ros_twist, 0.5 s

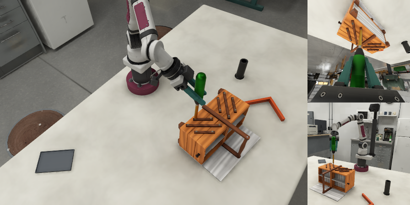R 408 -118 290, 58 31 -75, -47 88 0, 32. Camera 645 -603 921, -44 45 -78, 77 64 -6

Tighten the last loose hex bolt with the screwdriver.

twist: {linear: {x: 0.025, y: 0.019, z: 0.023}, angular: {x: 0.00, y: 0.00, z: 0.05}}
gripper: {position: 0.000}
